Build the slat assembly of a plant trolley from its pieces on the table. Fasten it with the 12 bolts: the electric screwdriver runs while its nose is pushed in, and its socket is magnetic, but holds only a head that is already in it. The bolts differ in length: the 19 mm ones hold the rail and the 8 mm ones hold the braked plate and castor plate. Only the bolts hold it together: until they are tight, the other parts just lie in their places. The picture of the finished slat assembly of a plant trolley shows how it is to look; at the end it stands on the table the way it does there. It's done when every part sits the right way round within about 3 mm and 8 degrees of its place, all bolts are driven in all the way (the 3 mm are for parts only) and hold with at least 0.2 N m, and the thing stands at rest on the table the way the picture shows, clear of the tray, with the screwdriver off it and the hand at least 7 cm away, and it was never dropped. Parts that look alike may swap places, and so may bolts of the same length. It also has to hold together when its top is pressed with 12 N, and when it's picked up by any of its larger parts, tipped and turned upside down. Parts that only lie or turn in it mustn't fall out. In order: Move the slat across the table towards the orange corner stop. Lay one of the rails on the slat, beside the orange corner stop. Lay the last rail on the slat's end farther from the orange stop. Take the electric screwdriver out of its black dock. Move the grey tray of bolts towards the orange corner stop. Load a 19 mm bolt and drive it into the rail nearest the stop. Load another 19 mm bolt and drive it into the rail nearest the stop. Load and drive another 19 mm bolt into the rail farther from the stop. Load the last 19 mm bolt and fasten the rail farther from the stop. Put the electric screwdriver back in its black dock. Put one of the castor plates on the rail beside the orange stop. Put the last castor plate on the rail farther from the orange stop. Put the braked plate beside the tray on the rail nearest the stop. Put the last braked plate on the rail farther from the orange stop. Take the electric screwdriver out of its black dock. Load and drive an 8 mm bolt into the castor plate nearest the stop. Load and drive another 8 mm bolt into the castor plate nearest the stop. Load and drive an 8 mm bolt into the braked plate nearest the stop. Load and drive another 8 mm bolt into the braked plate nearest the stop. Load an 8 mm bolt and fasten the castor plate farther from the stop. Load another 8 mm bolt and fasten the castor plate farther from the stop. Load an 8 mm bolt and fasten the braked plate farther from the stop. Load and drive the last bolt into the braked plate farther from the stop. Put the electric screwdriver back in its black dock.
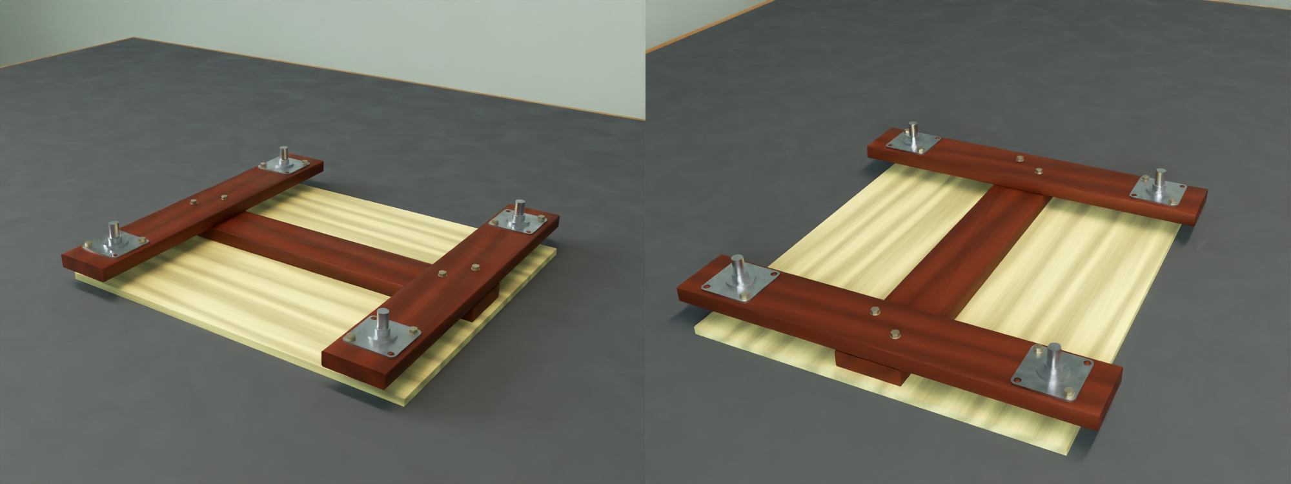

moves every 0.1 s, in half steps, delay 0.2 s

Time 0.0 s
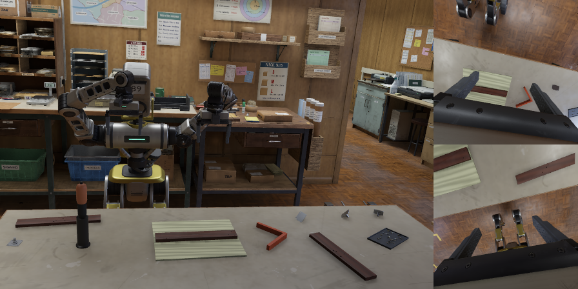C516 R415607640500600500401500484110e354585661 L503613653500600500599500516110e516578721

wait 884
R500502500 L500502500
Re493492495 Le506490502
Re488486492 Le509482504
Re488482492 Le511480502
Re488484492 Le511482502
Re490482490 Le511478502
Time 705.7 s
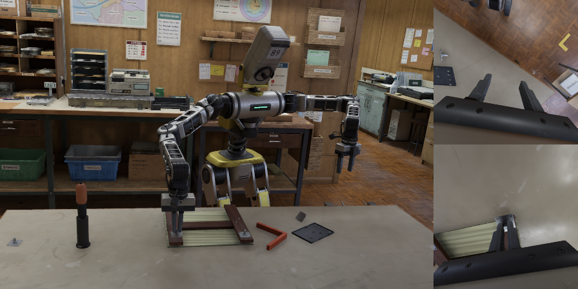C516 R476669566500600500402500482009e460604636 L651644676500600499586501551060e670580746

R494516534500502500500
R492520536
R494522530
R499522519
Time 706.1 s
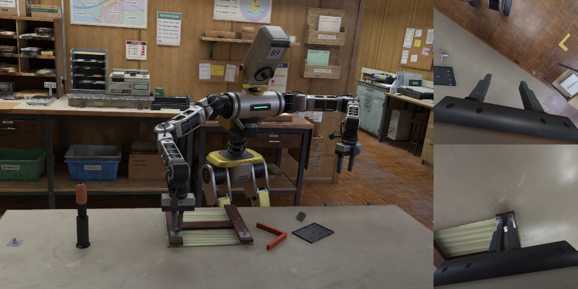C516 R475671570500600499401500483009e455604639 L651644676500600499586501551060e670580746

R500520507
R502514501
R500510500
R500506500
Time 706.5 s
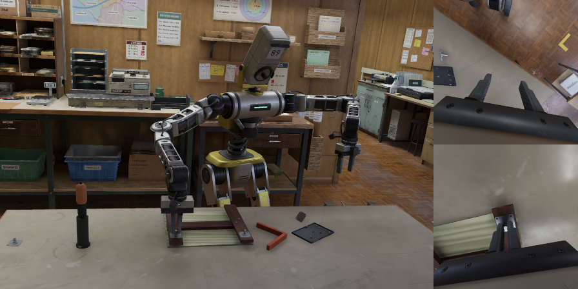C516 R474676575500600499401500483009e452604641 L651644676500600499586501551060e670580746

R502506501
R502506501
hold
hold
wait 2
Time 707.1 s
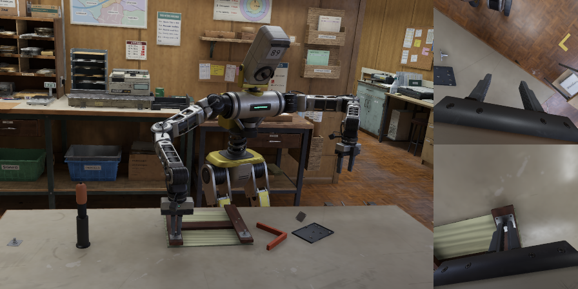C516 R474677575500600499401500483009e452604641 L651644676500600499586501551060e670580746

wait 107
R502506501500500500515
R502506501500500500514
hold
R498500499
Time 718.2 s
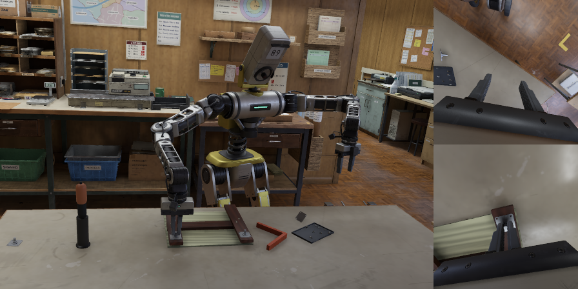C516 R474677575500600499401500483021e452604641 L651644676500600499586501551060e670580746

hold
R498494499
R498488499
R502478501
R509468504500502500505
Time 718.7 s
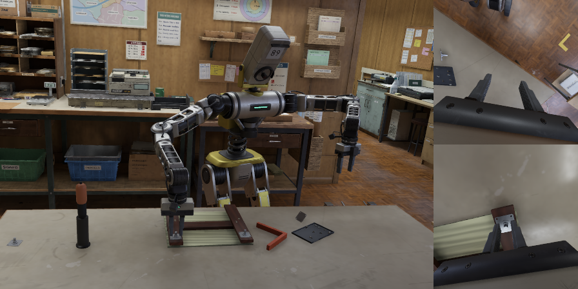C516 R474677575500600499401500483023e452604641 L651644676500600499586501551060e670580746

R527468514500508500500e490480500
R545476523500514500500
R565486530501518498500
R580494535501522498504
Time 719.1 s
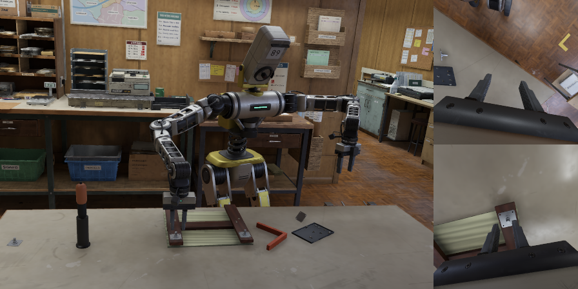C516 R477671576500600499401500486028e450601642 L651644676500600499586501551060e670580746

R587502540500524500500
R587506543500524500504
R589506544501524498500
R592504543501526498503
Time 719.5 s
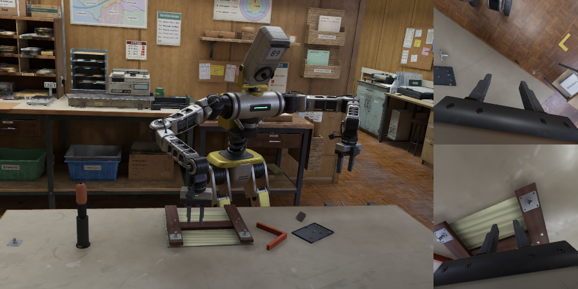C516 R493669583500600499400500501032e451602641 L651644676500600499586501551060e670580746

R593502544500526500500
R594504547500526500503
R592506550500526500500
R589506554500524500504
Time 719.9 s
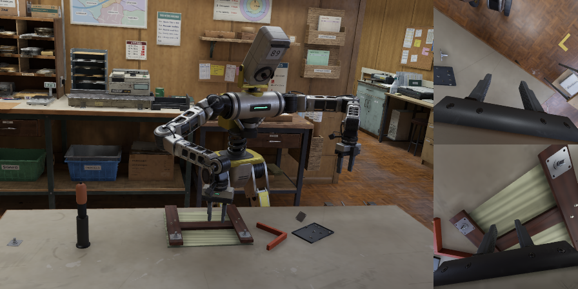C516 R512670593500600499402500520039e457607639 L651644676500600499586501551060e670580746

R590508552501524498500e552530484
R590512549501526498503
R591510548500526500500
R591504548500526500504
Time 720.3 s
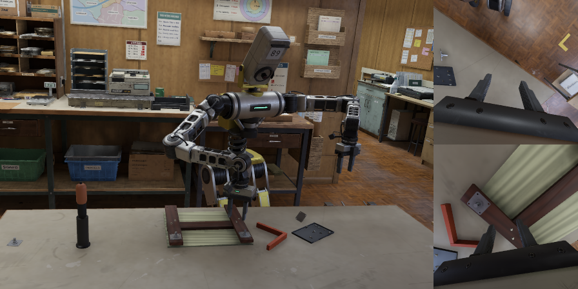C516 R532672604500600499407500537046e467615635 L651644676500600499586501551060e670580746

R591502548500524500500
R590504549501524498503
R588504548501526498500
R589502546500526500504e583518503
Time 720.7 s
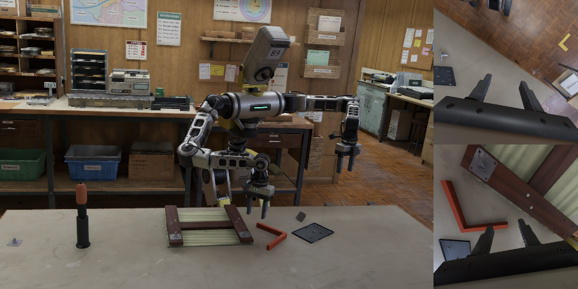C516 R551673614500600499416500554053e482622633 L651644676500600499586501551060e670580746

R592502546500524500500
R591504548500524500503
R588506548500526500500
R588502548498526499503
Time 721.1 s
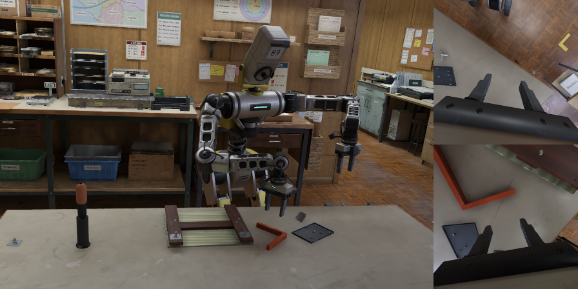C516 R571674624500600500428500569060e500627634 L651644676500600499586501551060e670580746

R583502545498522499500
R576502537501520498500
R558502525501514498500e553494514
R538500516498510499500
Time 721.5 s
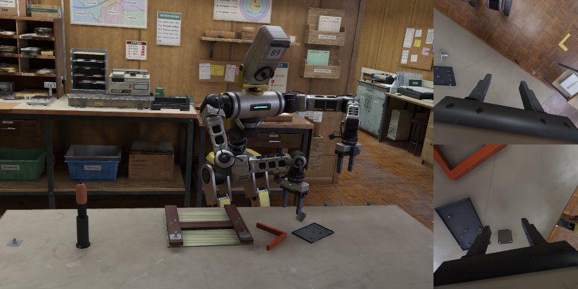C516 R590674634499600500442500581066e519630639 L651644676500600499586501551060e670580746

R519500508
hold
hold
hold
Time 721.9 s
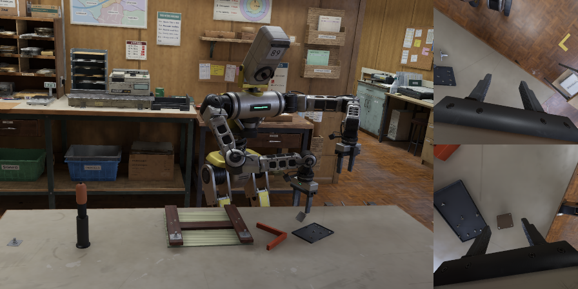C516 R599675638500600500449500586066e527629642 L651644676500600499586501551060e670580746

hold
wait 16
R502504501500500500503
R502510501
R503518502500502500492
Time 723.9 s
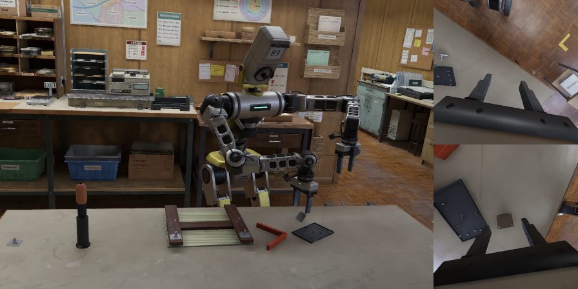C516 R599675638500600500448500586066e527629642 L651644676500600499586501551060e670580746

R506526502
R504530501
R503532499
R502526497
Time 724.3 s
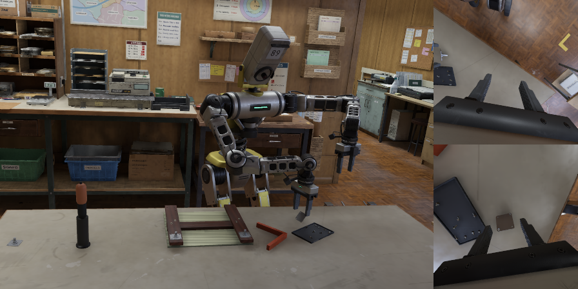C516 R600679638500600500449500586061e528630643 L651644676500600499586501551060e670580746

R499518497
R499508497
R498504499
hold
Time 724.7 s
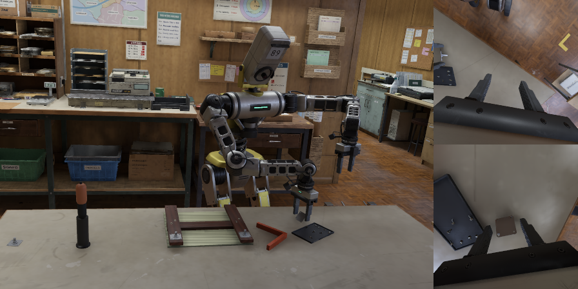C516 R600684638500600500449500586061e528631644 L651644676500600499586501551060e670580746

R500500500500500500470
hold
hold
hold
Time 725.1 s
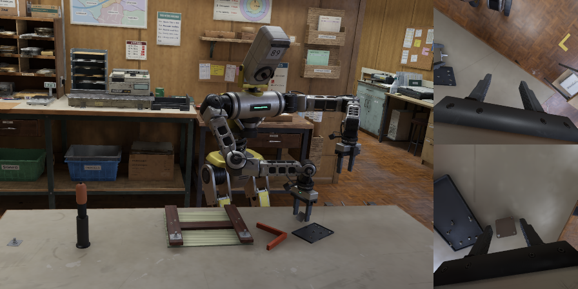C516 R600684638500600500449500586043e528631645 L651644676500600499586501551060e670580746

R500500500500500500490
R500500500500500500490
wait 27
R500492500
R500482500
R497466498
R493452495
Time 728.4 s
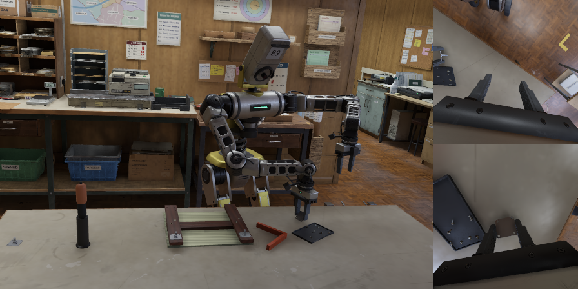C516 R600683638500600500449500586039e528631644 L651644676500600499586501551060e670580746

R481438489
R468430483e476478471
R452432475
R438436470
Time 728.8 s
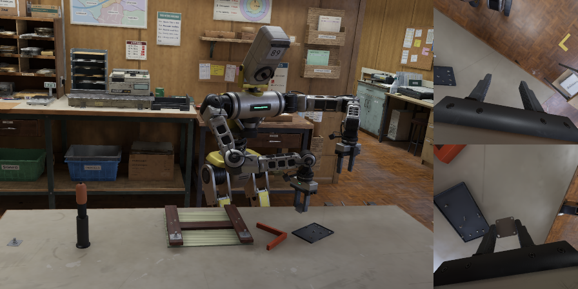C516 R597672636500600499449501586039e526629642 L651644676500600499586501551060e670580746

R429438466502500501500e442480465
R426436464e432458454
R424436465e426436449
R425438468e423426453
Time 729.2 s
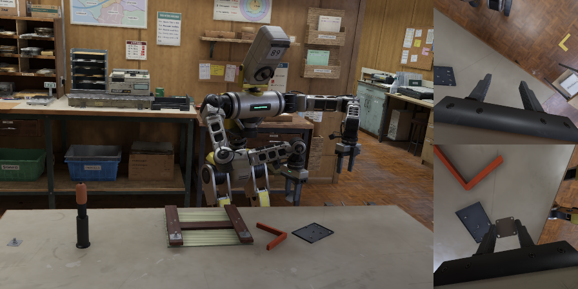C516 R583658630500600500449501586039e516625635 L651644676500600499586501551060e670580746

R428438470e423420460
R429438469e424416470
R428436468e425420483
R425438468e425426493
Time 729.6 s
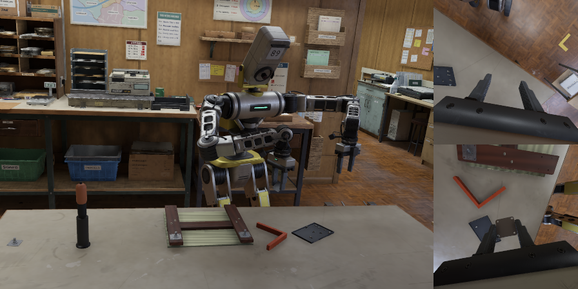C516 R568645623500600499449501586039e500610625 L651644676500600499586501551060e670580746

R426438466e430438500
R427436465e432442507
R433440467
R443450473
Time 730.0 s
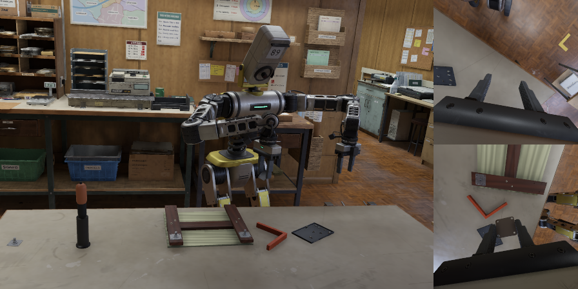C516 R552631616500600500449500586039e484594623 L651644676500600499586501551060e670579746

R459462479e467476509
R471472482
R484486492
R495496497
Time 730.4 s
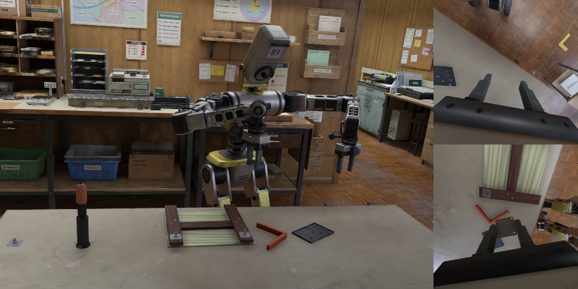C516 R541621610500600500449500586039e474587625 L651644676500600499586501551060e670579746

hold
hold
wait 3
R502500501 L501500503 B500500504
R509500501500498500500 L504500508500498500500 B499500512
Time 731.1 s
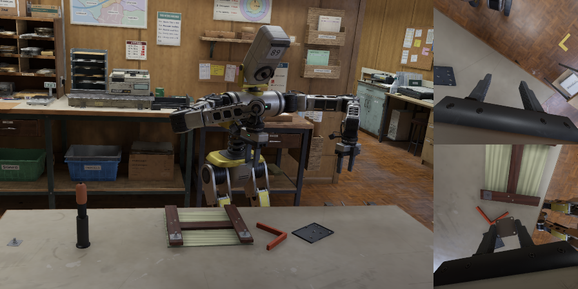C516 R539620610500600500449500586039e472586626 L651644676500600499586501551060e670580746

R522498500500496500500 L509500518500496500500 B498500521
R530498501500494500500 L514500526500494500500 B496500530
R532500503500492500500e527492492 L513500531500492500500 B496500538
R532500503500492500500 L512500532500492500500e499504533 B495500546
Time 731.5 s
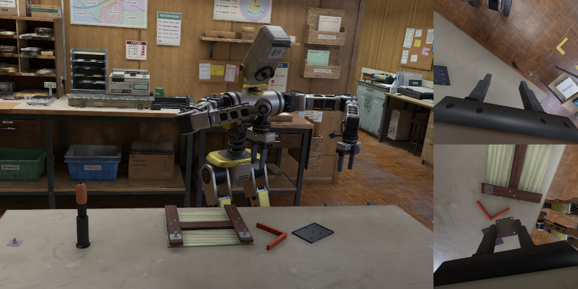C516 R547620610500600500444500583039e478586623 L655644684500600499583500556060e669580752

R532500503498492499500 L510502531500492500500 B495500553
R530502506498494499500 L510502528500494500500 B494499559
R526500508500494500500 L506498526500494500500 B493499565
R523498509500494500500 L503498524500494500500 B492500570
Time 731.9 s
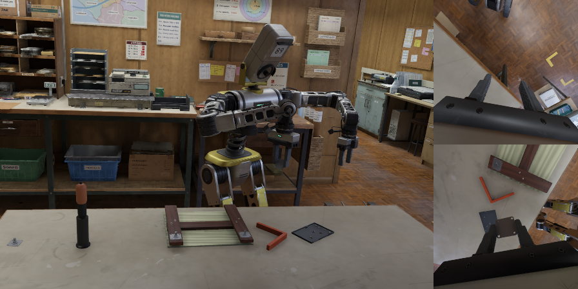C516 R571620616500600500428500570039e498585616 L661645710500600499569500572060e664580778

R522498510500494500500 L503500524500494500500 B492500575
R519498511 L503500521500496500500 B492499578
R514500507500496500500 L499500516500496500500 B492499581
R511500505 L497498512 B492499583
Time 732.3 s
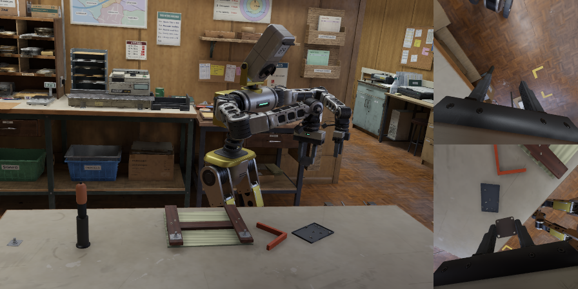C516 R598620630500600500413500549039e527585613 L662644744500600499549501587060e647581810

R508500506 L499500512500498500500 B491500584
R504500505 L500500507 B491500583
B491499582
R499500497 L499500497 B492499580
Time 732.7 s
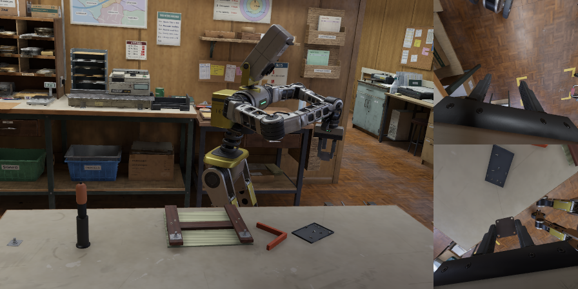C516 R621620652500600500403500525039e557585617 L652644778500600499524501597060e621581838

R497500493 L500500493 B492499577
R496500492 L504500491502502501500 B493500573
R492500490501502498500 L507500490 B493500569
R490500486501504498500 L509500487500504500500 B493500563
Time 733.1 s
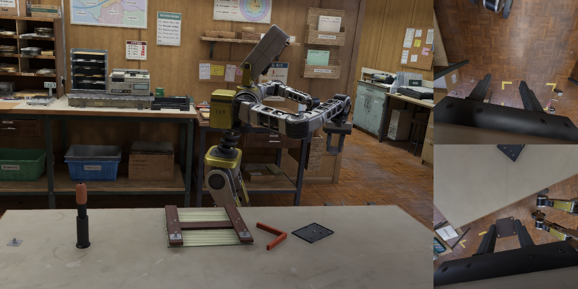C516 R636620675500600500400500501039e582585627 L637644805501600499501501600060e592581857

R491500482500506500500 L511500483500504500500 B494499557
R490498479500506500500 L514500480500506500500 B495499550
R491500474500506500500 L517500478500506500500 B496500543
R489500473500506500500 L517500478500506500500 B496500535
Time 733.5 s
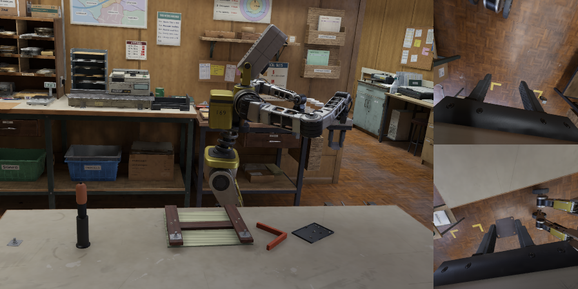C516 R642620692500600500401500486039e598585637 L623644821500600500485500599060e569581865

R488500472499506502500 L519500479500506500500 B497500526
R487500469499508502500 L521500476500508500500 B498500517
R488500468500508500500 L524500473500508500500 B499500509
R489500470500508500500 L522500474500508500500 B498500503
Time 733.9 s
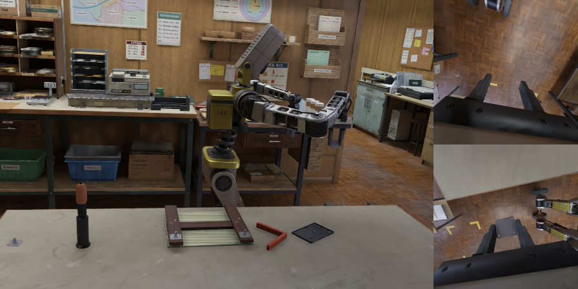C516 R643620697500600500402500481039e604585640 L618644825500600500480500598060e559581867

R488500475500506500500 L517500478500506500500 B492500500
R492500483500504500500 L512500486500504500500 B483500500
R494498491 L505498493 B474500500
R495498497 B467500501
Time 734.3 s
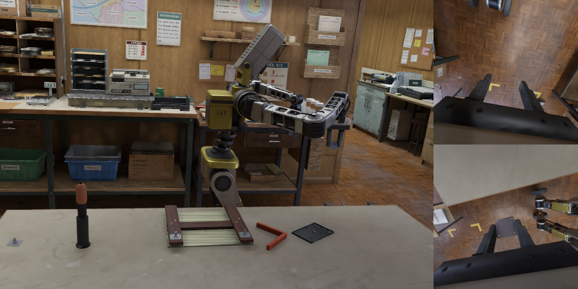C516 R639620692500600500401500485039e600585636 L619645821500600500485500599060e562581865

B459500501
B452500501
R498498499 L498498499 B446500500
B441500501
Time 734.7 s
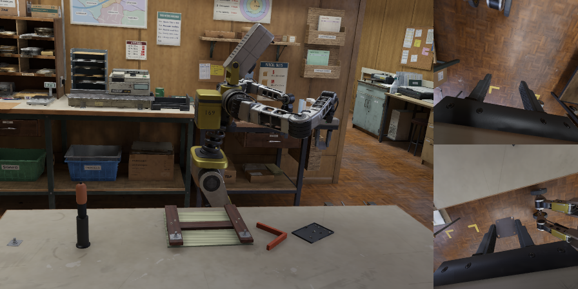C516 R623620689500600500401500486039e585585634 L604644818500600500485500599060e550581862

B437500501
L499500502 B434500501
B431500501
B429500501
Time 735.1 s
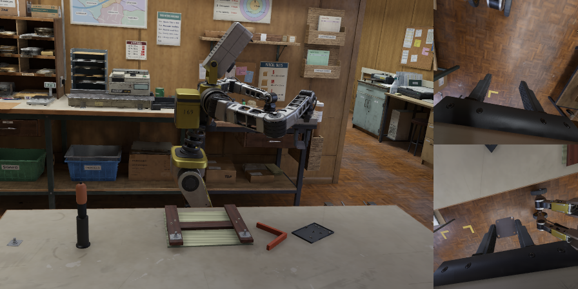C516 R598620686500600500401500485039e561585630 L578644815500600500485500599060e525581859

B428500501
B429500501
B431500501
B434500501
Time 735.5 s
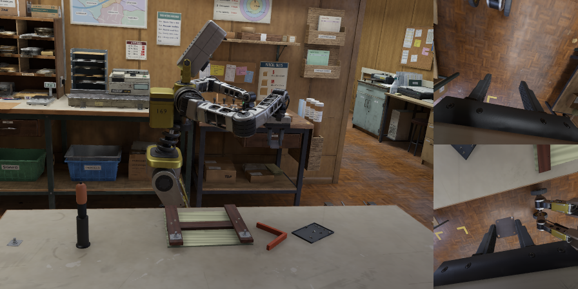C516 R568620682500600500401500485039e531585626 L548644810500600500484500599060e494581854

B437500501
B441500501
L501500498500502500500 B446500500
B453500500
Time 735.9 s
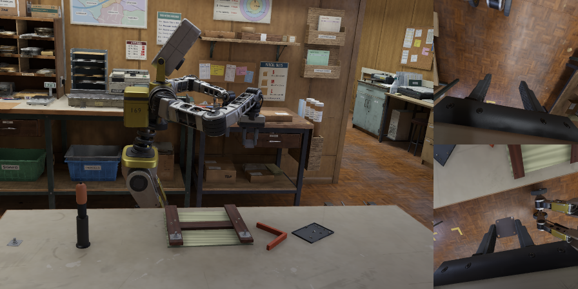C516 R540620678500600500401500485039e503585622 L520644806500600500484500599060e465581850

B460500501
B467500501
B474500500
B483500500
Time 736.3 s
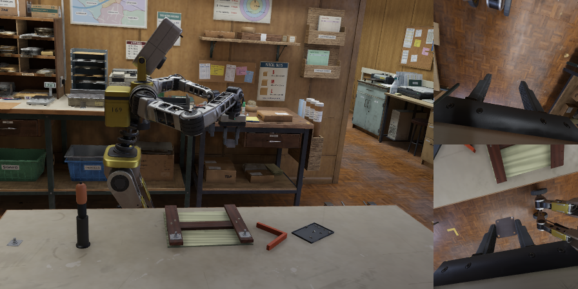C516 R521620675500600500401500485039e483585618 L500644803500600500485500599060e445581847

B492500500
B498500498
R499502494502502501500 L505502496e505492496 B500500492
R494500484500504500500 L511500488500504500500 B500500483
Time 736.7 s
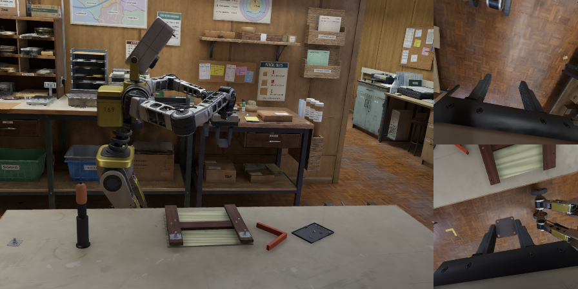C516 R514620674500600500401500485039e475585617 L494644802501600500485500599060e437581846

R489498473500506500500 L516498480500506500500 B500500474
R486498471500508500500 L518498474500508500500 B500500466
R483502472500508500500 L519500472500508500500 B499500458
R485500473500508500500 L516500472500506500500 B499500450
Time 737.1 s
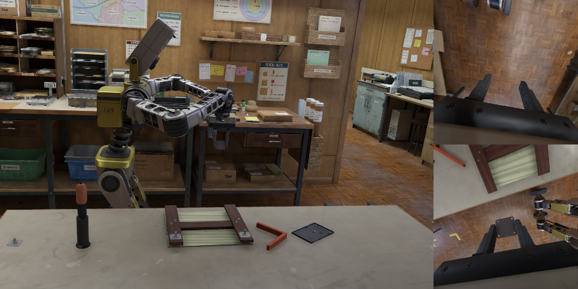C516 R510620664500600500400500494039e468586612 L501644794500600499494501600060e445580842

R484500474500508500500 L514500473500506500500 B500500443
R483500476500506500500 L514500473500506500500 B500500438
R485500480500506500500 L513500477500506500500 B500500433
R484500482 L507500478501506498500 B500500428
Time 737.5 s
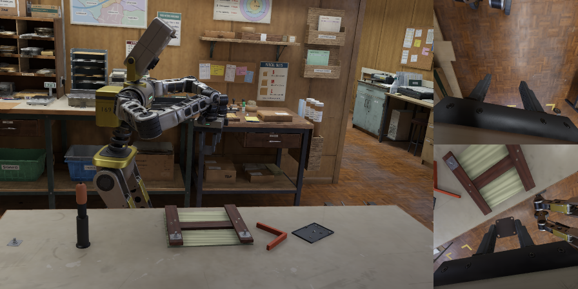C516 R495620642500600500401500515039e445585600 L514644771500600499514501599060e467580830

R484500484500504500500 L506500480501506498500 B500500423
R486500488502504501500 L505500482500504500500 B500500420
R487500491502504501500 L503500485500504500500 B500500418
R489500495499504502500 L501500488 B500500417
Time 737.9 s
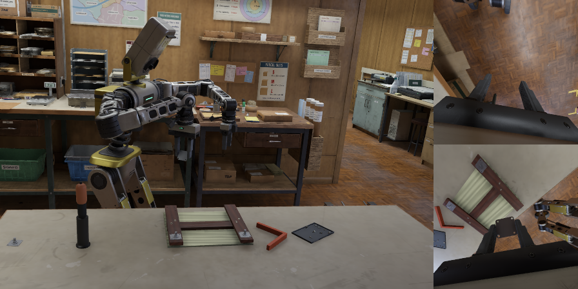C516 R471620620500600500408500540039e413585592 L523644740500600500539500592060e491580809

R492498497 L500500493 B500500417
B500500417
R500500500 B500500419
R504500501 L501500503 B500500421
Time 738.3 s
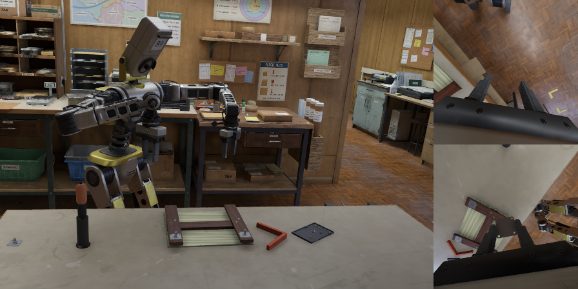C516 R442620605500600500422500563039e378585593 L523644707500600500562500578060e510580781

R506500502500498500500 L502500508 B500500424
R511500502 L502500511500498500500 B500500428
R515500503500496500500 L505498513500496500500 B500500434
R518500502500496500500 L508500517500496500500 B500500440
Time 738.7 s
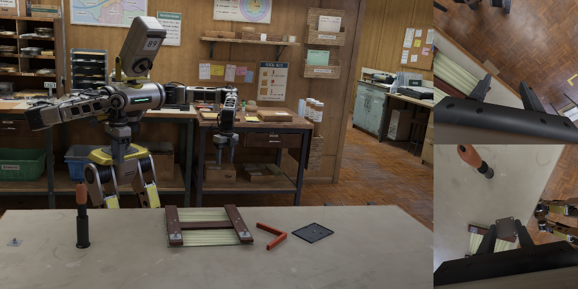C516 R415620598500600500438500579039e349585602 L516644680500600500579500562060e521580754

R521500502500494500500 L508500520497496501500 B500500446
R523500501500494500500 L510500521499494502500 B500500452
R526500501500494500500e521494490 L511500522500494500500 B500500460
R530500499500494500500 L512500525500494500500 B500500468
